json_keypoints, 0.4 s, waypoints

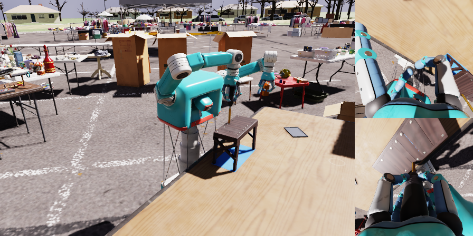R 386 -102 326, 0 -1 -100, -99 -17 1, 28, tips 0 -20 122, 21 0 123, 0 21 122, -20 0 122. L 386 289 279, 0 0 -100, 100 0 0, 11, tips 0 12 111, 96 0 108, 0 -12 111, -96 0 109. Base. Camera 1070 -1144 722, -67 64 -38, 70 71 -2
{"right": {"points": [386.7, -100.6, 446.1, 409.7, -97.9, 326.0, 362.8, -105.9, 326.2], "thumb": [0.0, -20.4, 122.4], "index": [20.8, 0.0, 122.9], "middle": [0.0, 20.6, 122.4], "ring": [-20.4, 0.0, 122.3]}, "left": {"points": [386.2, 289.7, 399.5, 401.2, 289.2, 279.4, 370.3, 289.3, 279.5], "thumb": [0.0, 12.2, 111.4], "index": [96.5, 0.0, 108.2], "middle": [0.0, -12.1, 111.1], "ring": [-95.8, 0.0, 108.8]}, "base": [0.0, 0.0, 0.000]}

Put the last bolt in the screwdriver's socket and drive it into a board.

{"right": {"points": [386.5, -101.4, 442.4, 402.0, -99.7, 322.4, 370.0, -105.2, 322.5], "thumb": [1.0, 2.6, 109.3], "index": [-12.4, -1.0, 100.8], "middle": [4.0, -11.2, 101.5], "ring": [10.7, 0.0, 102.2]}, "left": {"points": [386.0, 289.8, 399.5, 401.0, 289.3, 279.5, 370.1, 289.4, 279.6], "thumb": [0.0, 12.7, 111.4], "index": [97.1, 0.0, 107.9], "middle": [0.0, -12.6, 111.1], "ring": [-95.8, 0.0, 108.9]}}
